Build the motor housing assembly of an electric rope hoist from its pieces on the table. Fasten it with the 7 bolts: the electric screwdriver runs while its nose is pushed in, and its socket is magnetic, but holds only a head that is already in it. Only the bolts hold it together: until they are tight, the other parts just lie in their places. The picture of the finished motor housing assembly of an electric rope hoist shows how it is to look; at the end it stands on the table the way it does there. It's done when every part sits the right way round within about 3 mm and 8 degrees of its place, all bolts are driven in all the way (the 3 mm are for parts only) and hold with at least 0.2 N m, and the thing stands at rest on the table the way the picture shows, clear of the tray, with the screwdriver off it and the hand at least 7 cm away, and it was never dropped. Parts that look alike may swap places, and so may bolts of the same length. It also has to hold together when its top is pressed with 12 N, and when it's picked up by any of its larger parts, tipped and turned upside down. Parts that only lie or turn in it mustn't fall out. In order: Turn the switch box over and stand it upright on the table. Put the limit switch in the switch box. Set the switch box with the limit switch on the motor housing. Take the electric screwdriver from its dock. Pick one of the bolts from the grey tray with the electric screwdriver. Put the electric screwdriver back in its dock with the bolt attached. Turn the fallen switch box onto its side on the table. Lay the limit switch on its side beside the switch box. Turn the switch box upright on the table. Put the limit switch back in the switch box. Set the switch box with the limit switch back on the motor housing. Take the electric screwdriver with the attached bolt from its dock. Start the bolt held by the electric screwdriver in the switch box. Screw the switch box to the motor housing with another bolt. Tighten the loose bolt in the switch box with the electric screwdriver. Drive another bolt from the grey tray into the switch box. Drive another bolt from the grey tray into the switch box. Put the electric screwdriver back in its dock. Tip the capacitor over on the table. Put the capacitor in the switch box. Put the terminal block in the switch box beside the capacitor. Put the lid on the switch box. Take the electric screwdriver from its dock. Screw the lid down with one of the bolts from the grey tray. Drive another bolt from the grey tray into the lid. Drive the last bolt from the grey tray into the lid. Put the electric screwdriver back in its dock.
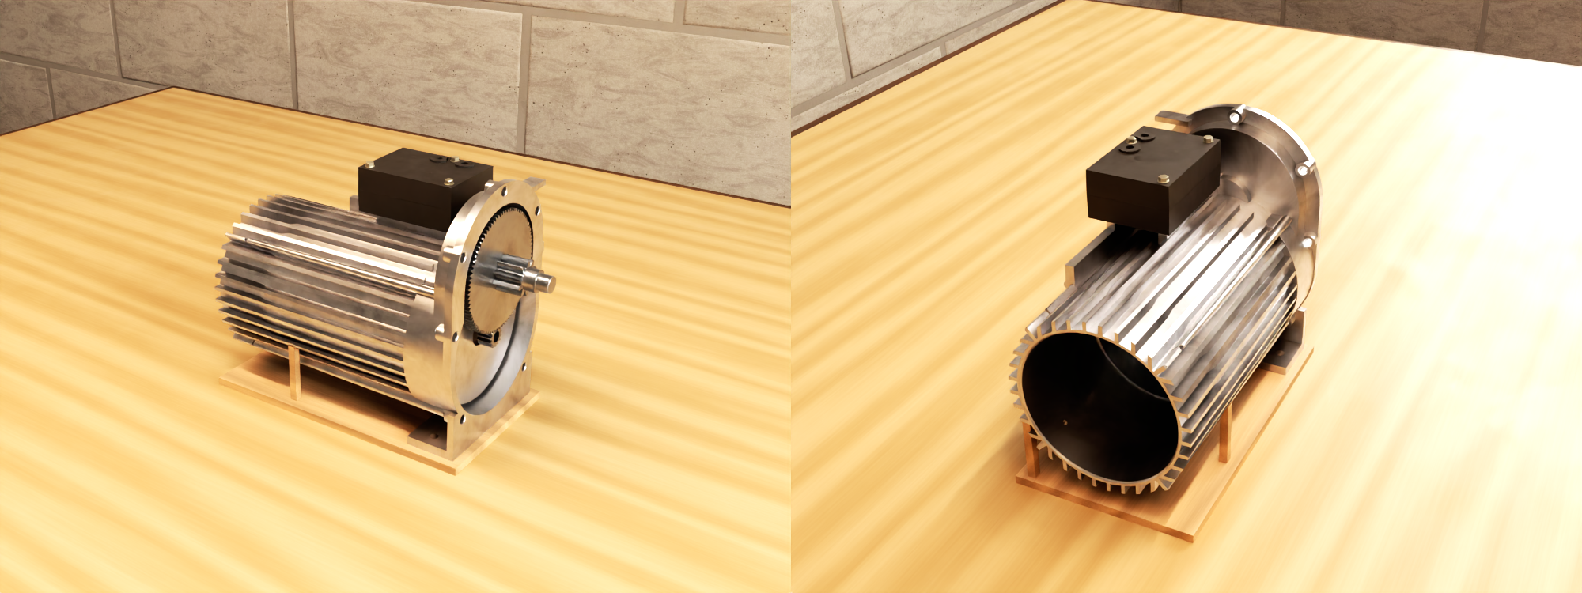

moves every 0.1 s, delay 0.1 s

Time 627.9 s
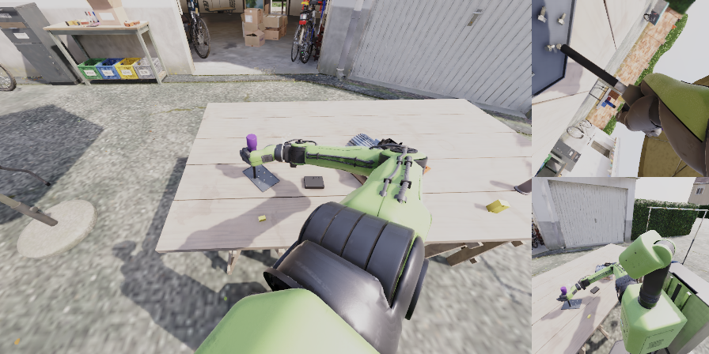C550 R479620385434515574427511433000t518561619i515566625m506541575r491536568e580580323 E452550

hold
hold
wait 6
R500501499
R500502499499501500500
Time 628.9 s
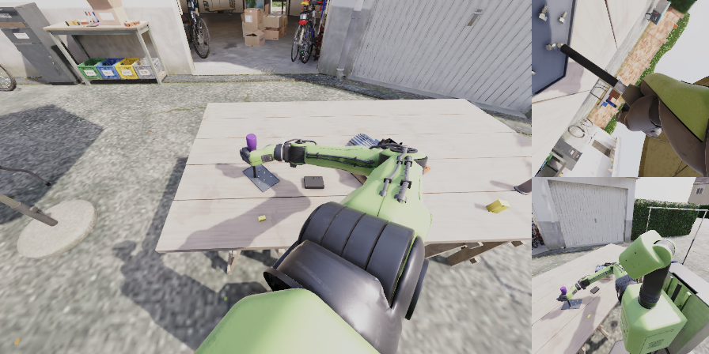C550 R479620386435515575426512433000t518561619i515566625m506541575r491536568e580580323 E452550

R500502500
R500500500500501500500
hold
hold
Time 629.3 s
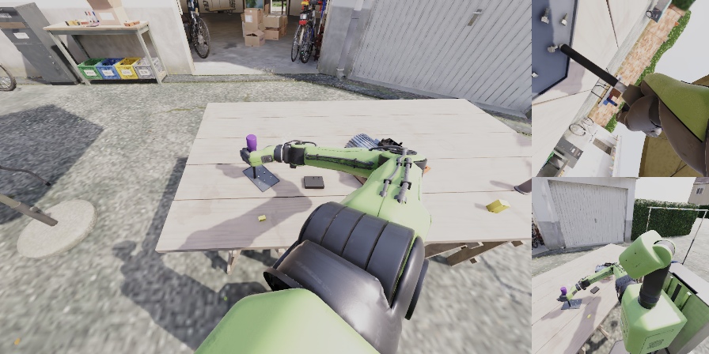C550 R479621386436514576425512435000t518561619i515566625m506541575r491536568e580581323 E452550

hold
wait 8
R500500500500501500500
R498500505500506500500
R496499510500512499500
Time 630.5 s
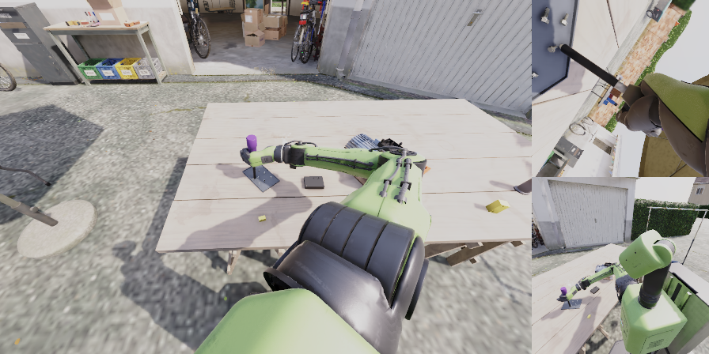C550 R479621386436514576425512435000t518561619i515566625m506541575r491536568e580581322 E452550

R495499511500515500500
R495499511500515500500
R496499510500515501500
R497498510500515501500
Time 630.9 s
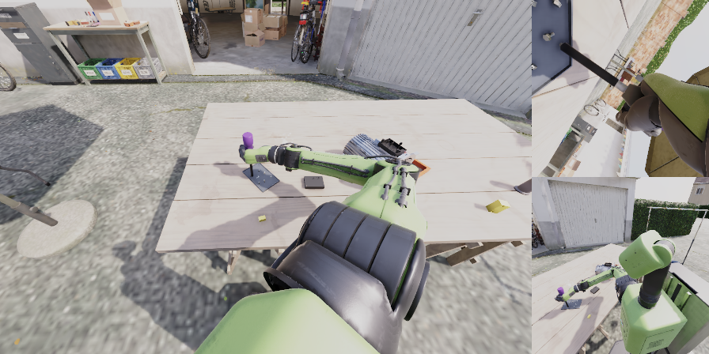C550 R478621391453514587413512452000t518561618i515566625m506541574r491536568e578588320 E452550

R497498509501514501500
R495499507501513501500
R495499502500508500500
R496499497499504500500
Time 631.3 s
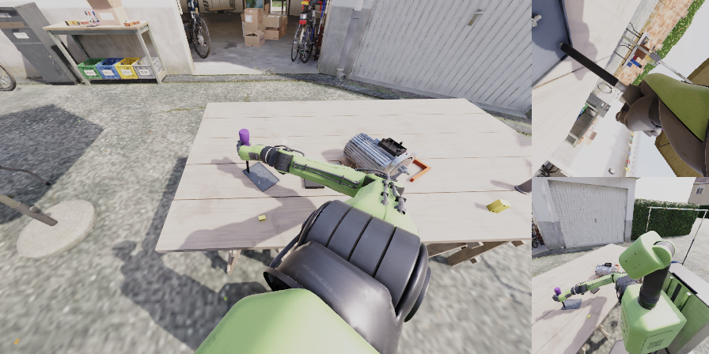C550 R477620396473512595405511472000t518561619i515566625m506541574r491536568e573599317 E452550

R497499496
R498499497
R499499498
hold
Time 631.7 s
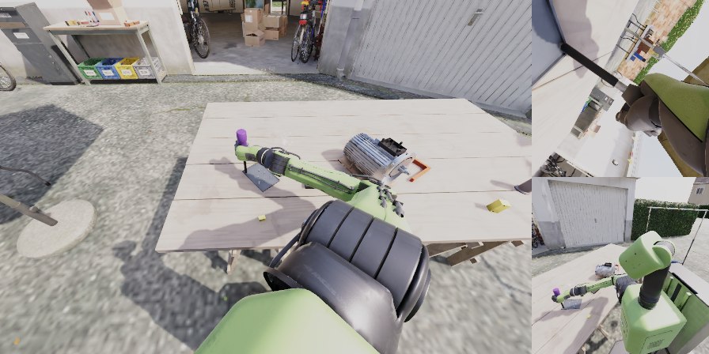C550 R476620395477513596404511475000t518561619i515566625m506541574r491536568e571603315 E452550

hold
R500499499
R500498499
R500496499
R500495499
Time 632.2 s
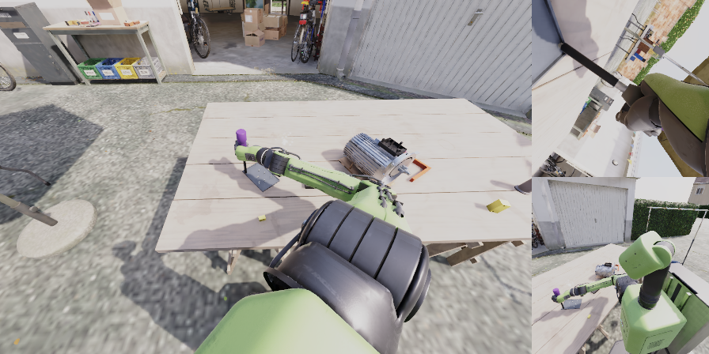C550 R476620395476512596404511475000t518561619i515566625m506541574r491536568e571602315 E452550

R501495500
R504497506
R508499511
R507500509
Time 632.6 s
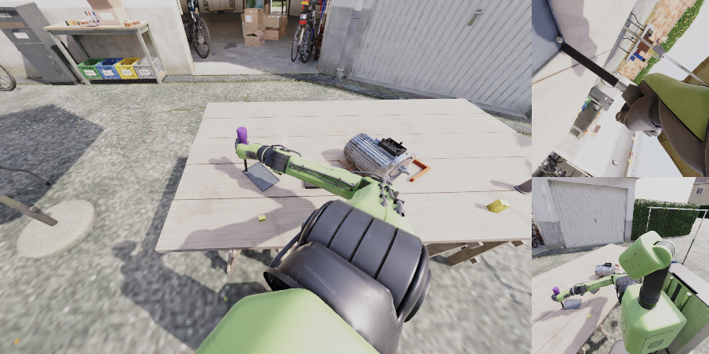C550 R477618397476513596404511475000t518561619i515566625m506541574r491536568e572600317 E452550

hold
hold
hold
hold
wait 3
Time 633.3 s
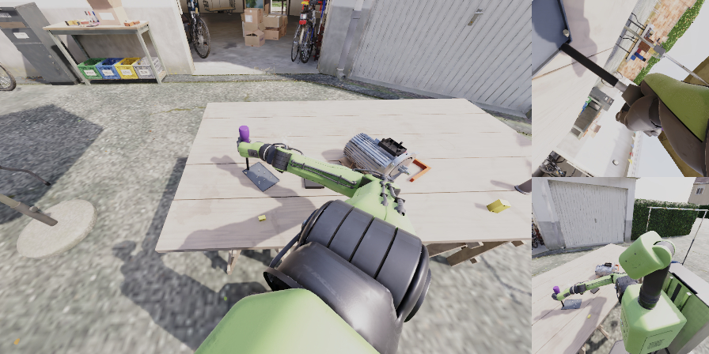C550 R478618398476513596404511475000t518561619i515566625m506541574r491536568e572599318 E452550

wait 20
R500496499
R500490499499499500500
R500490499
R500494499
hold
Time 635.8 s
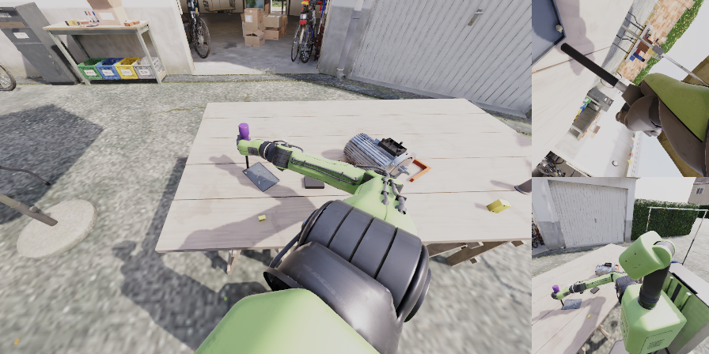C550 R478616398476513596404511474000t518561619i515566625m506541574r491536568e573596319 E452550

hold
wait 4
R501499499501499499500
R502499499503497497500
R503499499505495494500
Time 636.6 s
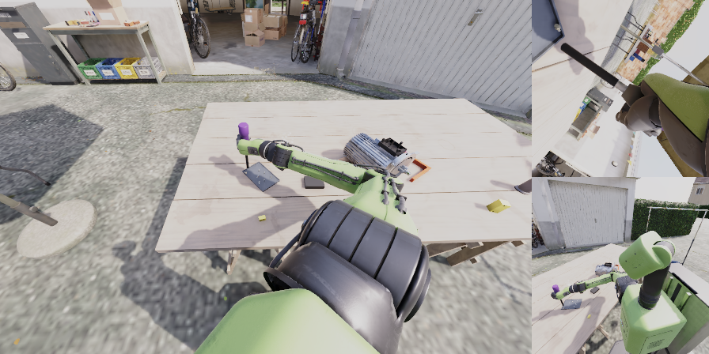C550 R478615398475512596404512474000t518561619i515566625m506541574r491536568e573596319 E452550

R504499499508492492500
R505499499510490491500
R505499499510490491500
R504498498510490491500
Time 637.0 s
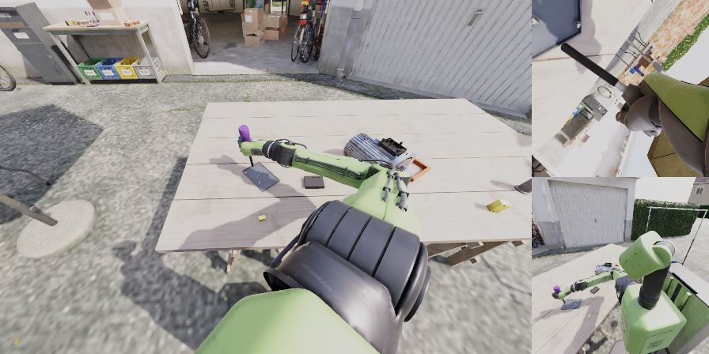C550 R479615398465504594410526465000t518561619i515566625m506541574r491536568e576590321 E452550

R504498497510489491500
R504498497510489492500
R505499496510489492500
R504498495510489492500
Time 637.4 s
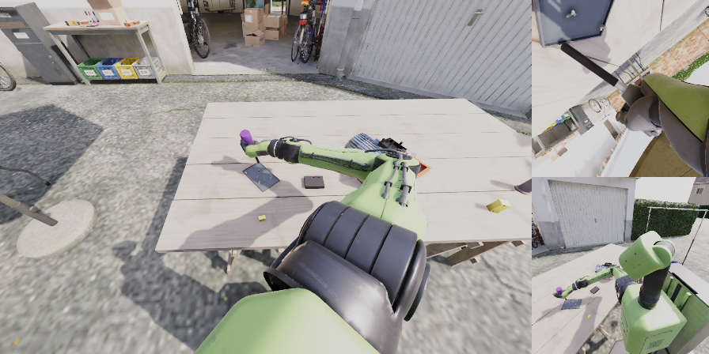C550 R481614397450495587421543457000t518561619i515566625m506541574r491536567e578583323 E452550

R504498494510489492500
R503498494509488492500
R503498494509488492500
R503498494509488493500
